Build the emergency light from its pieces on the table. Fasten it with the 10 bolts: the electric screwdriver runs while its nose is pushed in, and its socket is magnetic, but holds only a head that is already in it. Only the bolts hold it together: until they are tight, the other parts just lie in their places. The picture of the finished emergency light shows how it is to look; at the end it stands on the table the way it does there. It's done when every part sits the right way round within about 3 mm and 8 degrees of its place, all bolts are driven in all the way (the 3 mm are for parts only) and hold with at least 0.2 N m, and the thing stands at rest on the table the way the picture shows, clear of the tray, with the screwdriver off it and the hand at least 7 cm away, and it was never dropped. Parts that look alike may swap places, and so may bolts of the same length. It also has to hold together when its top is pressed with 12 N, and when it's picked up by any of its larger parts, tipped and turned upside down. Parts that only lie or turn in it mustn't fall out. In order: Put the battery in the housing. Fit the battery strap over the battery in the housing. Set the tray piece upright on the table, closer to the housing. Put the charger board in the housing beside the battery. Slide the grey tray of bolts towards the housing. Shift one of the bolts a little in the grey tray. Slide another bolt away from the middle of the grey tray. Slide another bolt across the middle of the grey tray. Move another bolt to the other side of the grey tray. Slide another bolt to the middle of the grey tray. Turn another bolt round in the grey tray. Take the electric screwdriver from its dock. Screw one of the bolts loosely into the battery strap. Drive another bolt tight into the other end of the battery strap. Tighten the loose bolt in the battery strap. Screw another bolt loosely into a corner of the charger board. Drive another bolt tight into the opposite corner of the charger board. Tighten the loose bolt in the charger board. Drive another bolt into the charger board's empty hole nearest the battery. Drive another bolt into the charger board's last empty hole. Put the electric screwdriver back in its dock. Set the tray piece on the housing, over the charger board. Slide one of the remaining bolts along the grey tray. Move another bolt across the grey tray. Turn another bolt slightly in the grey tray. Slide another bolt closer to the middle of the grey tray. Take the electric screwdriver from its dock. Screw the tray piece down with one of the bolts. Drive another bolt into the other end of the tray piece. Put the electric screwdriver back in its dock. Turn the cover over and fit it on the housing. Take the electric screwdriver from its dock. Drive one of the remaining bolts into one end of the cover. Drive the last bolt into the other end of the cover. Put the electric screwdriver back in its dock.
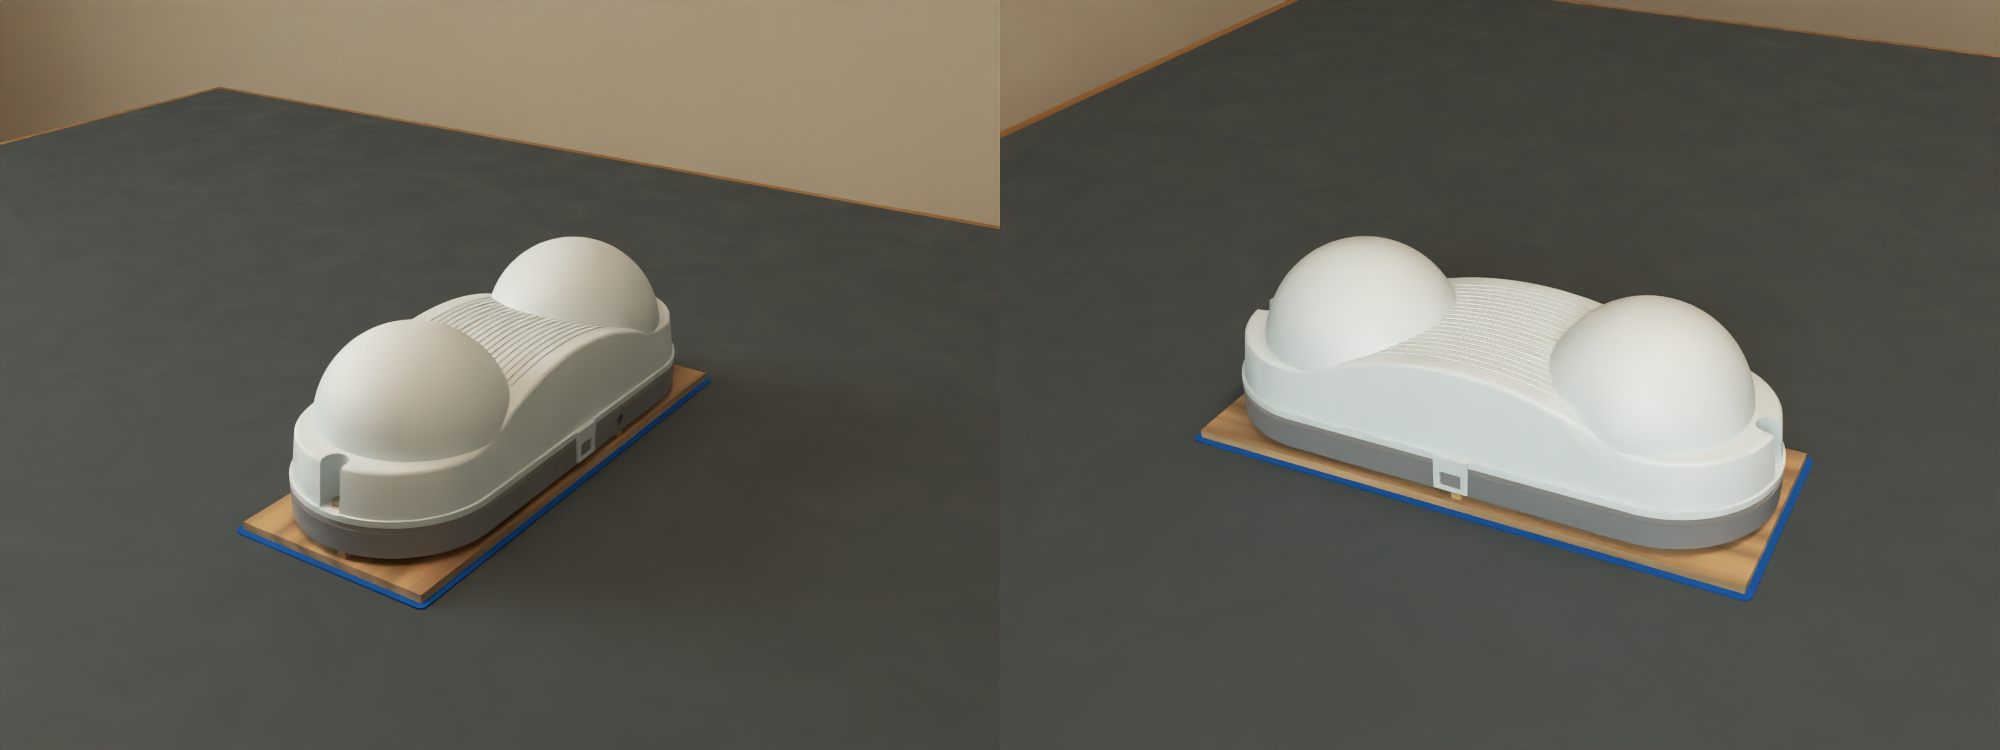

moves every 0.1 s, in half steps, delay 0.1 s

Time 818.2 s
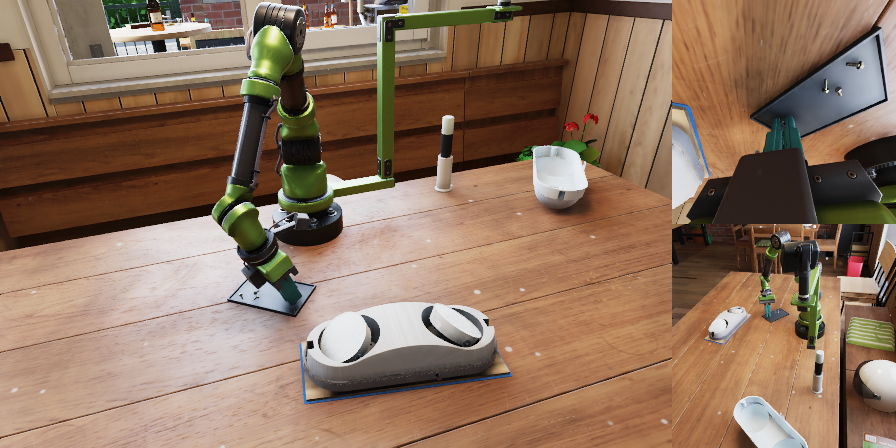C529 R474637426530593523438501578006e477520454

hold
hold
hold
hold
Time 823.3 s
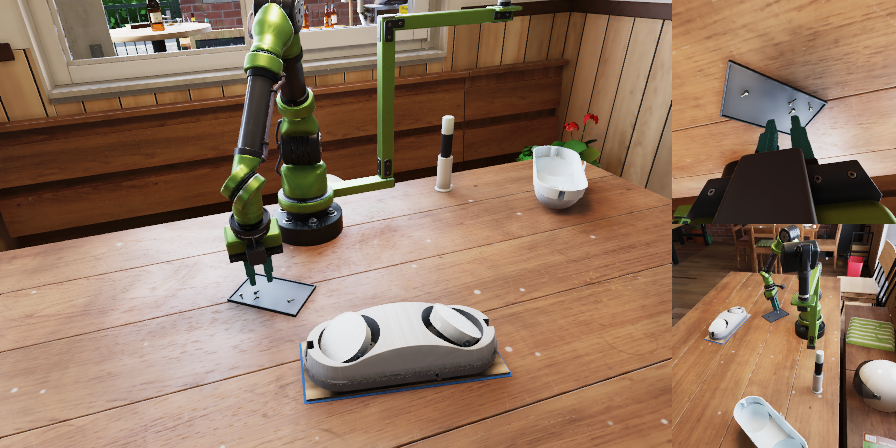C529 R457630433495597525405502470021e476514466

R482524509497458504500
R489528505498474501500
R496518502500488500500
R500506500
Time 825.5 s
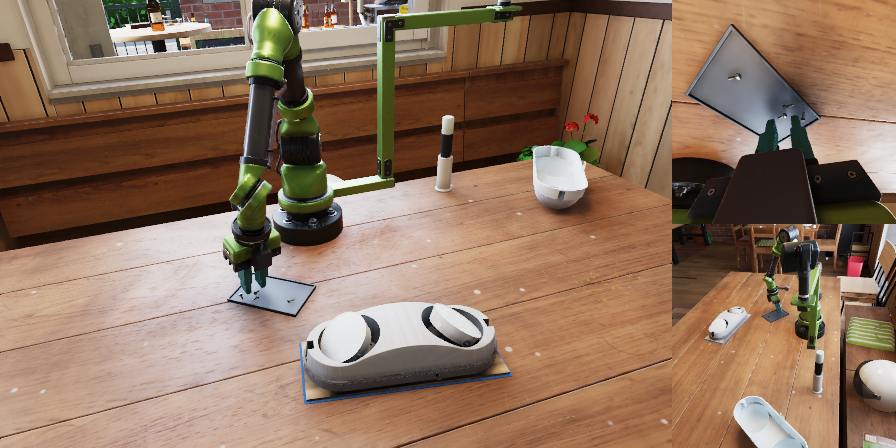C529 R453635435486597520420500440021e475514464

R500510500500498500500
R500510500
hold
hold
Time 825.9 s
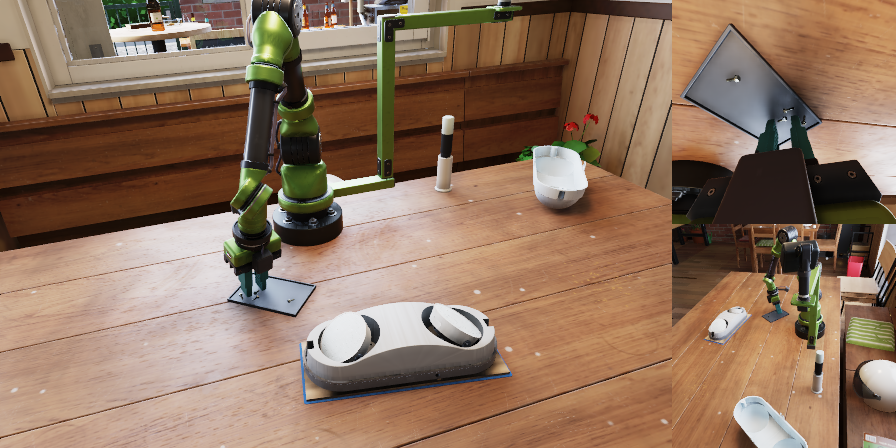C529 R453637435485597519421500439021e475515462

R500500500500500500497
R500500500500498500496
R500500500500498500508
R500500500500500500500
hold
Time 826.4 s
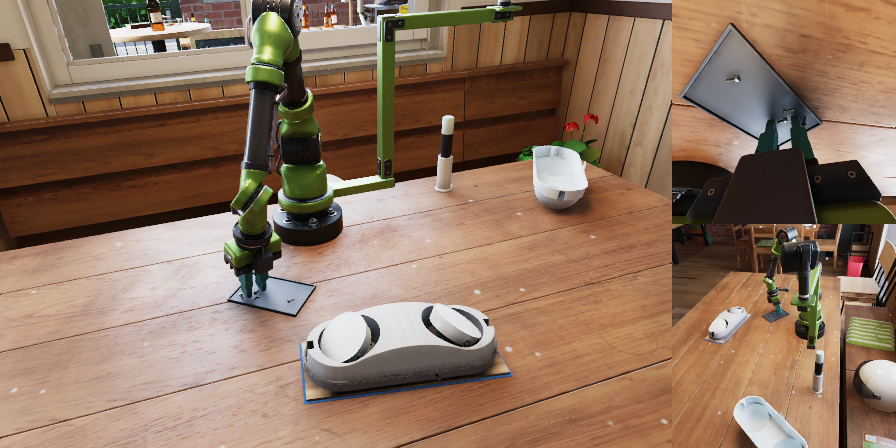C529 R453637435485597519421500438017e475515462

R500500500500500500497
hold
hold
hold
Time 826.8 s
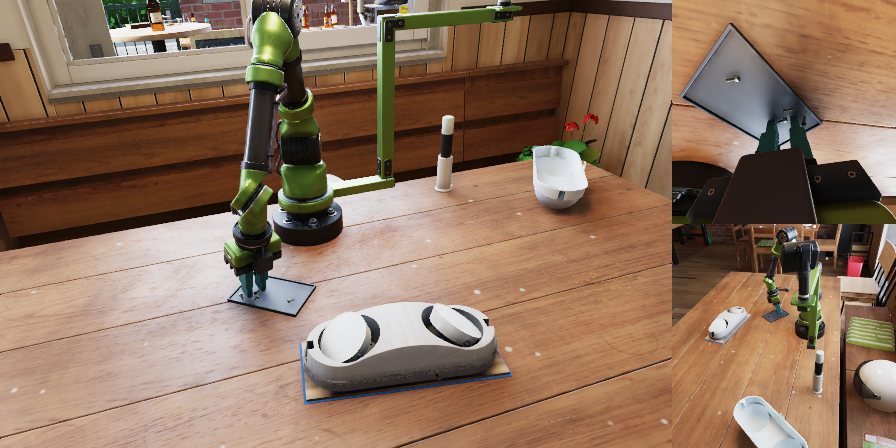C529 R453637435485597519421500438019e475515462

hold
R500500500500500500497
hold
R500500500500500500497
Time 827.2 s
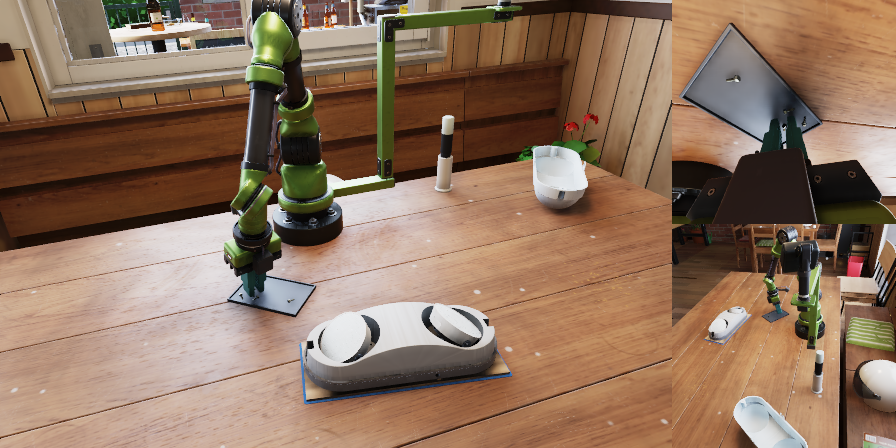C529 R453637435485597519421500438011e475515462

hold
R500500500500500500497
hold
hold
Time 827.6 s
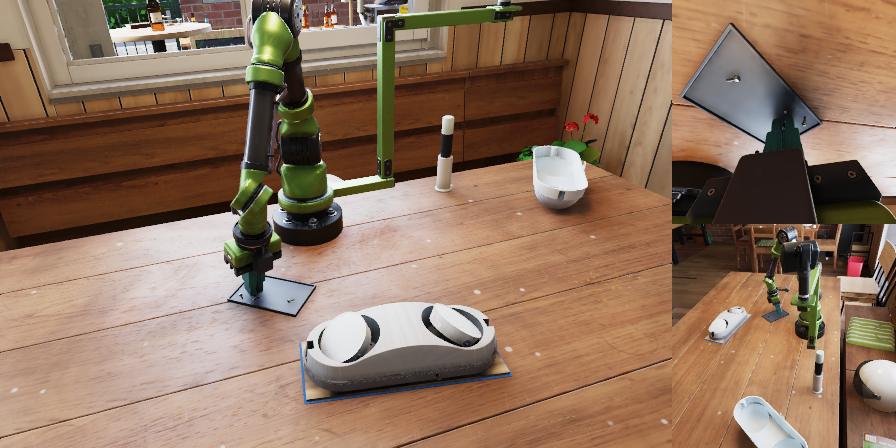C529 R453637435485597519421500438006e475515462

R500500500500500500508
hold
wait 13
R500498500500502500500
R501490502500512500500
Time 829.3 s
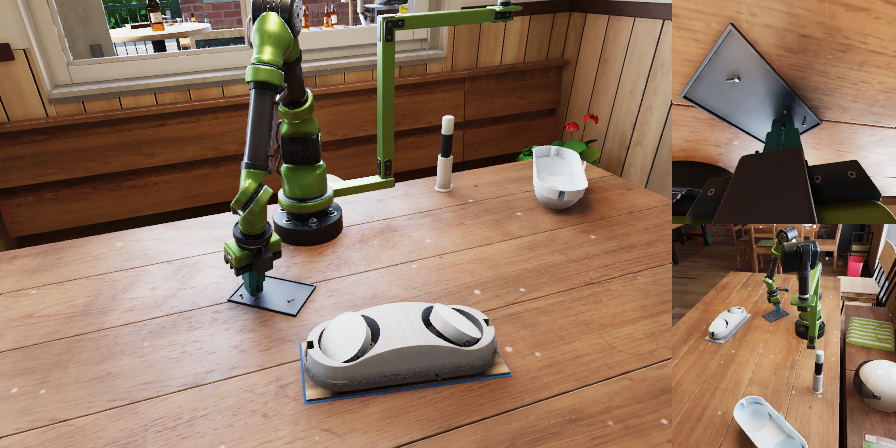C529 R453637435485597519421500438006e475515462

R502482504497524499500
R504486507497538499500
R503492510497548499500
R503496510498554496500
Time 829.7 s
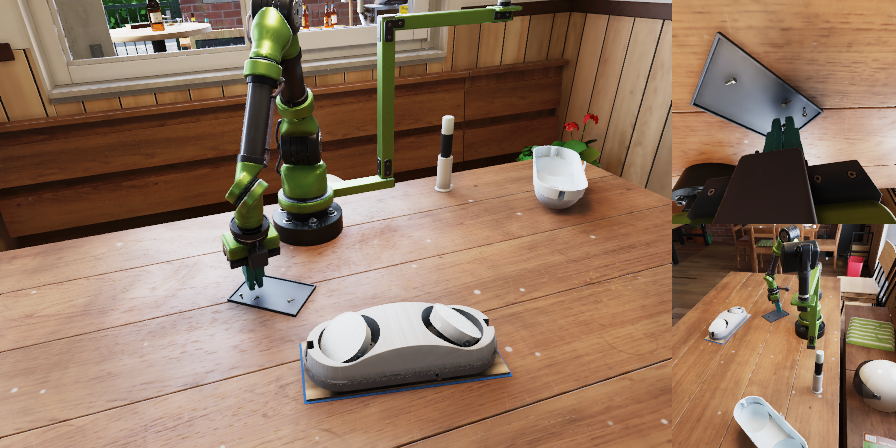C529 R454634436490597521409500458006e475514465

R504500512498554496500
R502502513500554500500
R502500513502554499500
R503502510504554498500
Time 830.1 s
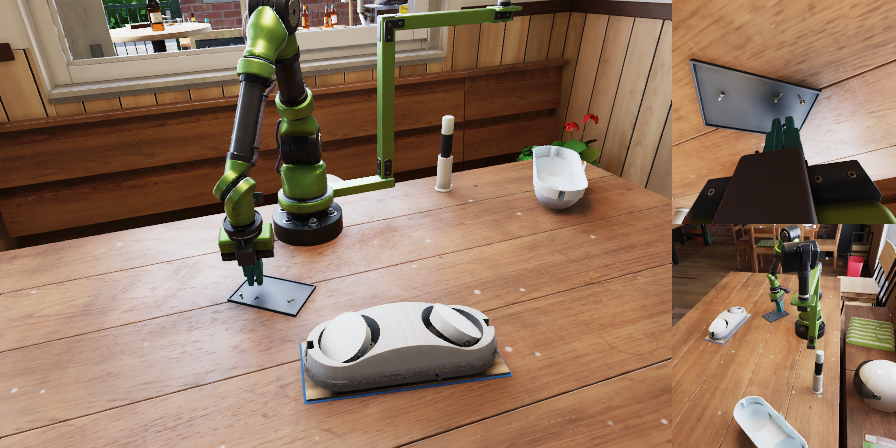C529 R454634438500598522400501498006e474514465

R504504507504552498500
R503508505504540498500
R500512504503524501500
R499510503501512502500
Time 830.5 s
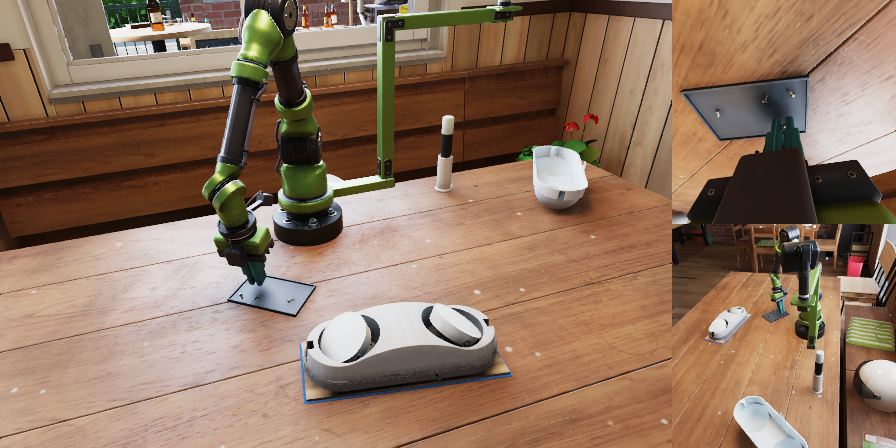C529 R455635440509597523405501532006e472515464

hold
hold
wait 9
R500502500
R499506503500500500514
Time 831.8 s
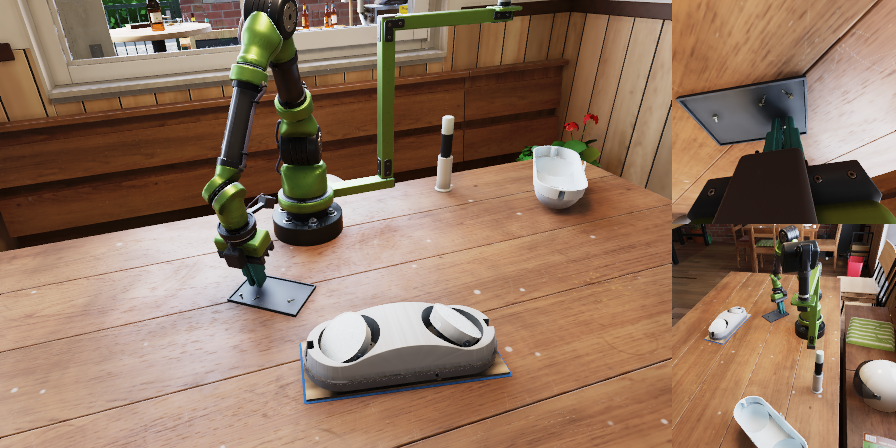C529 R455636440509597522406501535006e472515463

R499506503500500500506
hold
hold
hold
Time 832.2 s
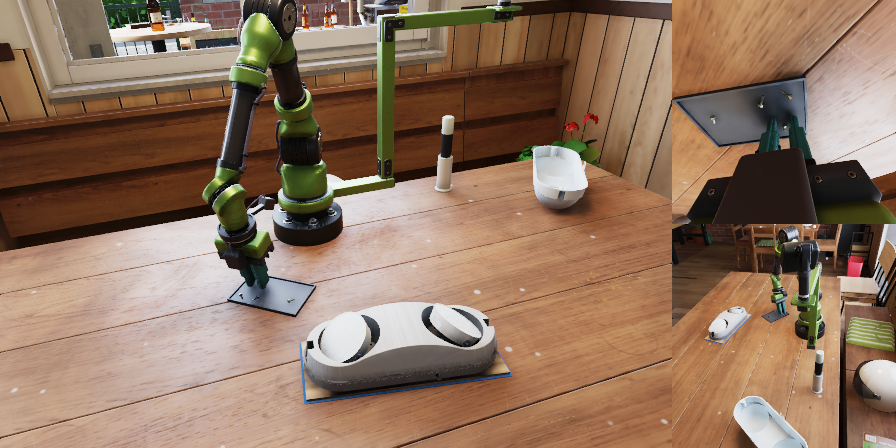C529 R455637440509597522406501535012e472516462

hold
hold
hold
hold
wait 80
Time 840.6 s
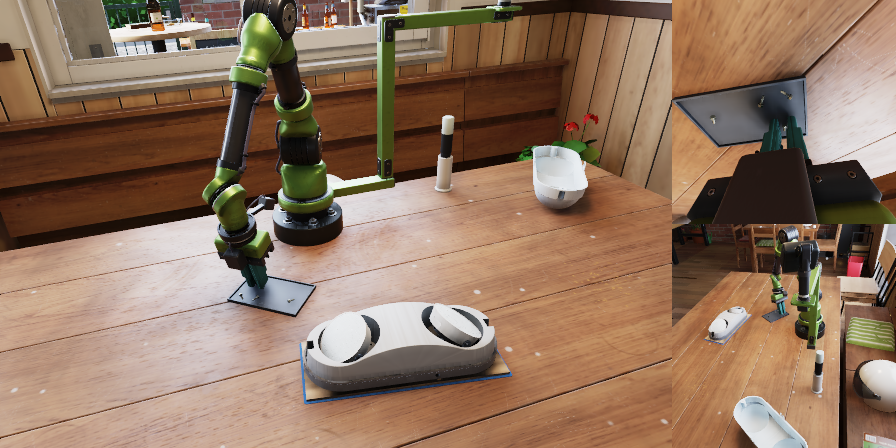C529 R455637440509597522406501535012e472516462

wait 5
R500500500502500499503
R500490500505502497500
R500478500513506494500
R501474502523514488500
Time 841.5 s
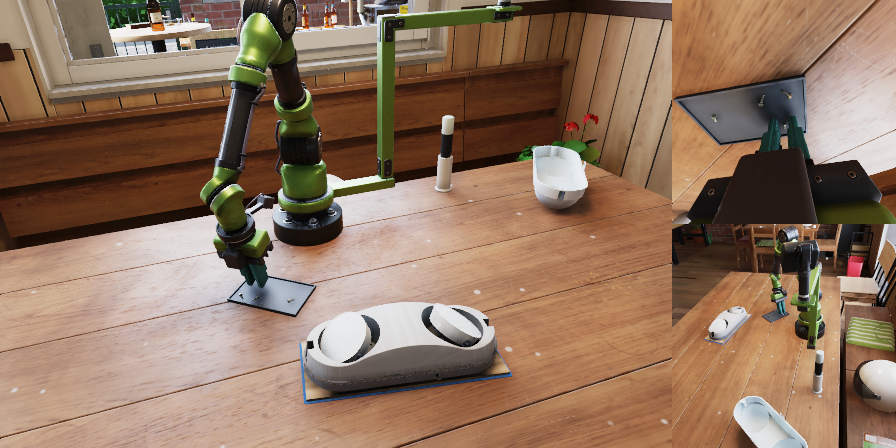C529 R455636440511596525407501536015e472516462

R502478504534520483500
R505486506537522480500
R507490510537524480500
R505502511532522484500
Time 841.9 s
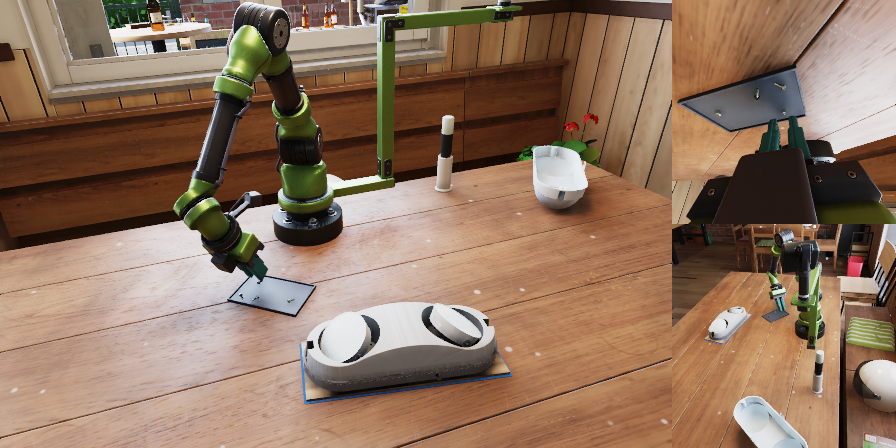C529 R455631441528585545414502550015e469520455

R504516507524516486500
R502516504513510491500
R500508500
hold
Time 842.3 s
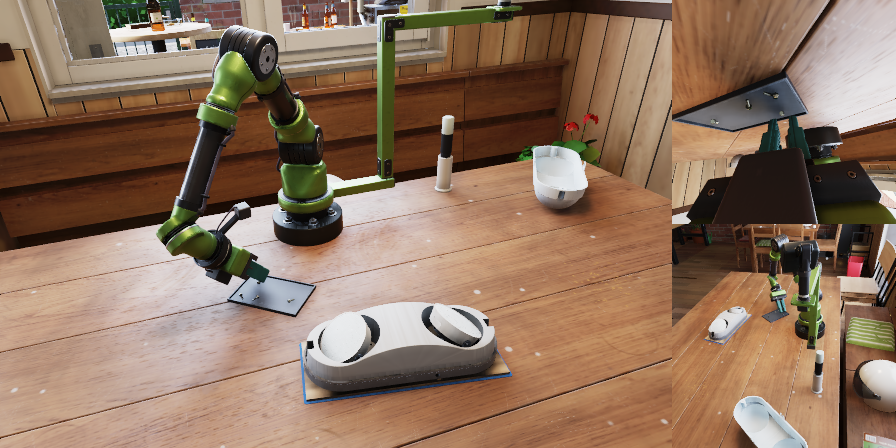C529 R456634443540574554420501560015e464528446

R500500500500500500500
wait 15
R500502500
R500506500
R500508500
R500510500
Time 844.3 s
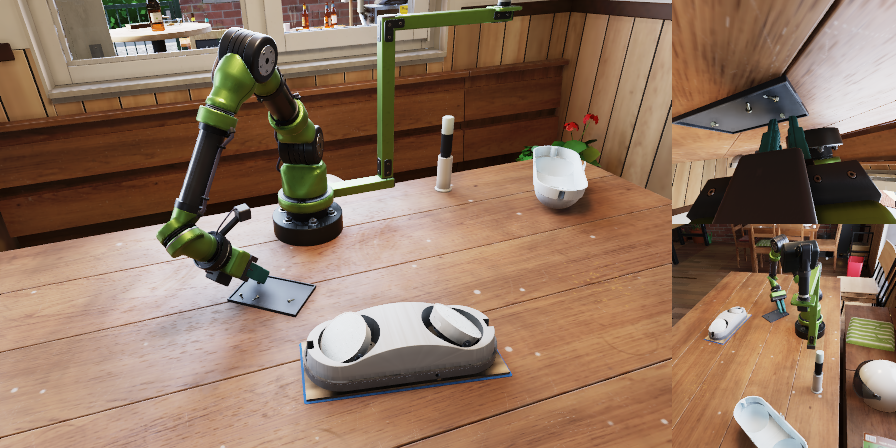C529 R456634442540574554420501560015e464529445

R500510500
hold
R500500500500500500497
R500500500500500500496
R500500500500500500508
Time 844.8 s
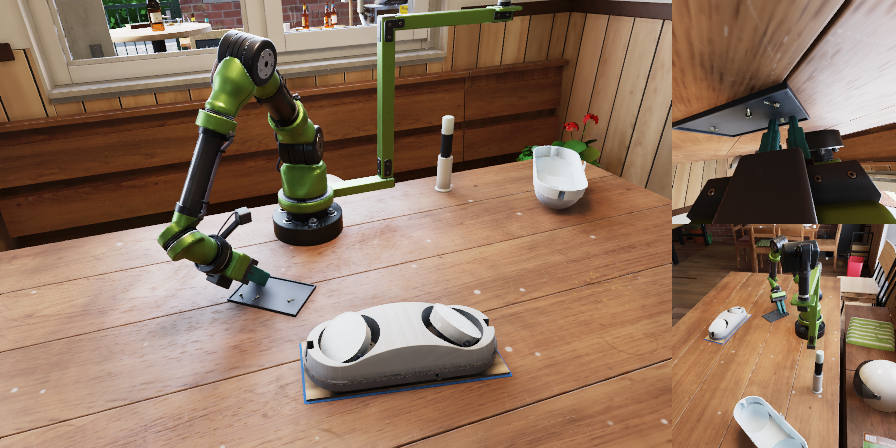C529 R456636442540574554420501560015e464530444

hold
R500500500500500500497
hold
R500500500500500500497
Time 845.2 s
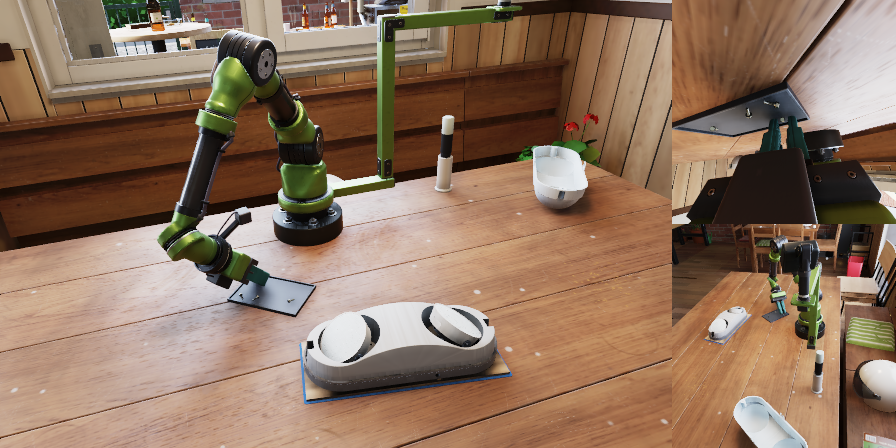C529 R456636442540574554420501560013e464530444

hold
R500500500500500500497
hold
hold
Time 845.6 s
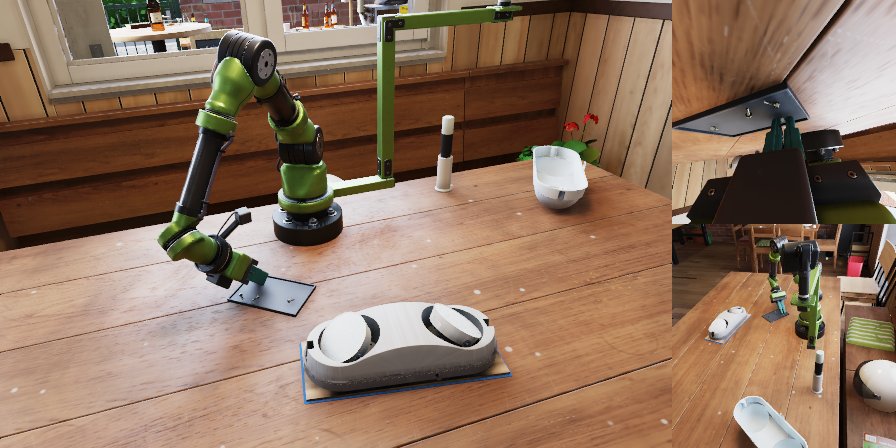C529 R456636442540574554420501560010e463530444

R500500500500500500497
hold
hold
hold
hold
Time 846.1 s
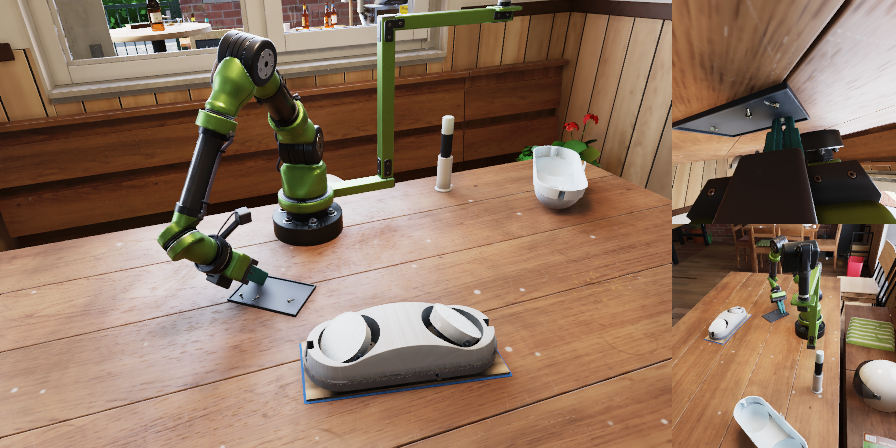C529 R456636442540574554420501560006e464530444

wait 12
R502498499500502500500
R510486497498510501500
R520478495498522501500
R529484490497540504500
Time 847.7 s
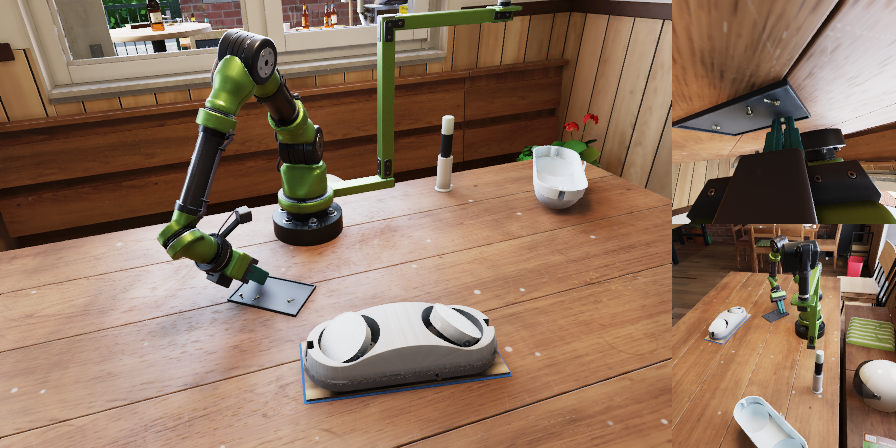C529 R457634442542574552422501562007e464528445

R536494487497554504500
R539500485498558501500
R538500486499558498500
R537500484500558496500
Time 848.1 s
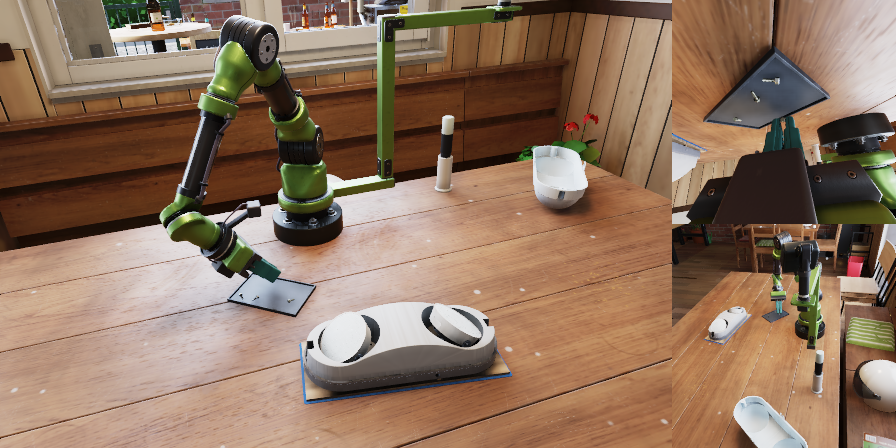C529 R464633440556576533449500586007e464524450

R533502486502552495500
R522510491502534495500
R513516496501516497500
hold
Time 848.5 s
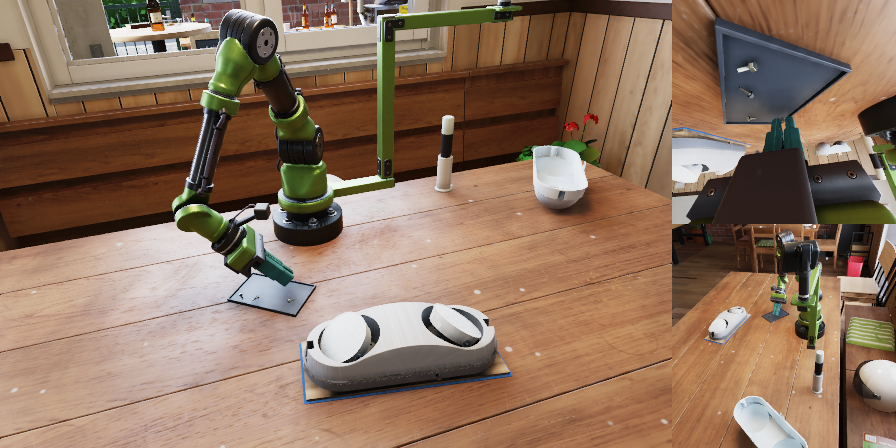C529 R471633437567574510484501599007e464523452

hold
hold
hold
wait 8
R500504500
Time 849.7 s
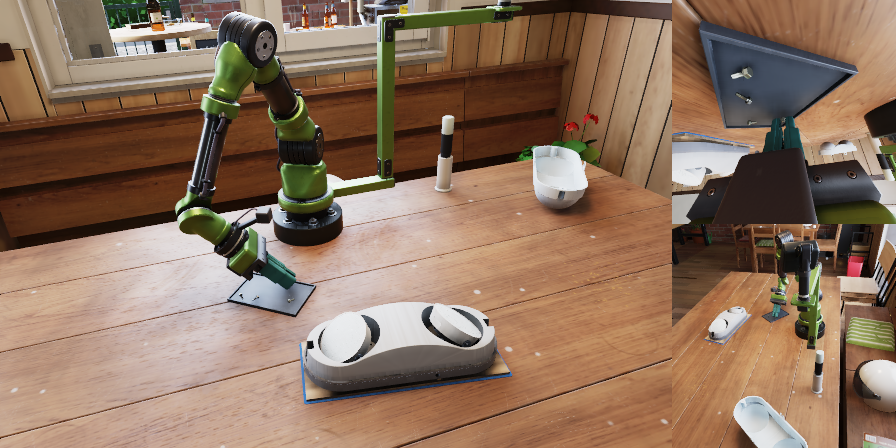C529 R472635437567574509486500599007e463524451

R499508498500500500506
hold
hold
hold
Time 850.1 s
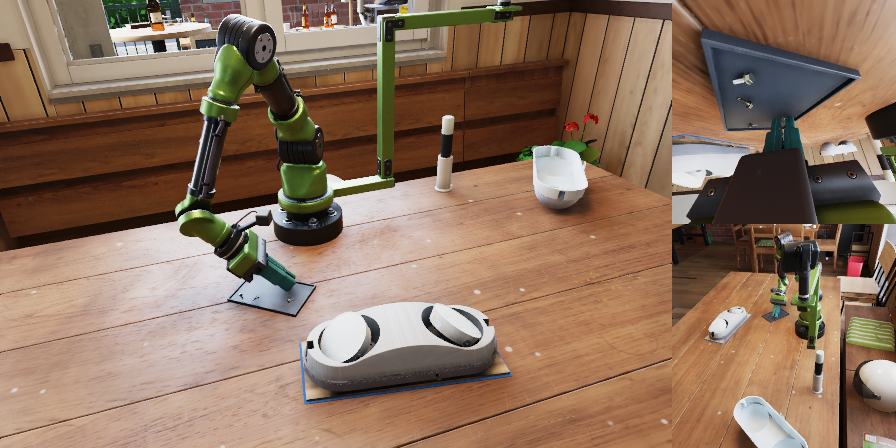C529 R472636436567573509486500599012e463524450

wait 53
R500496500500498500506
R495480498500490504500
R486464494498478510500
R470468488495464518500
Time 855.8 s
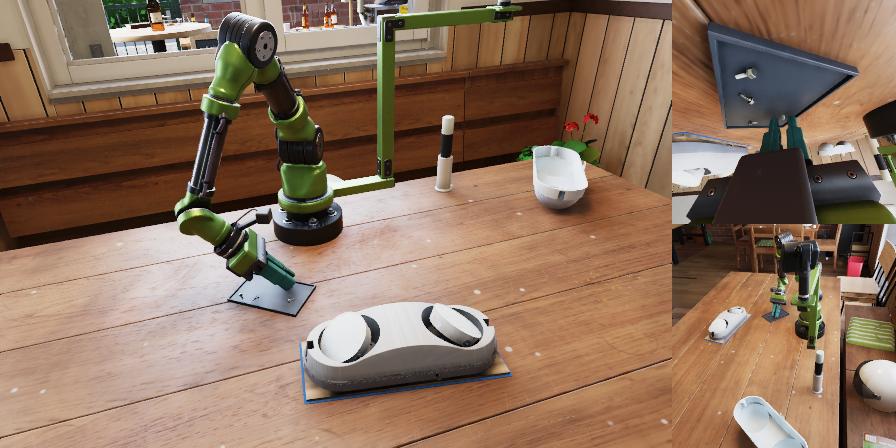C529 R471634436566574511482500598013e464523452

R455484482490454525500
R451500477486452529497
R452510479484454530500
R466522486487466524500
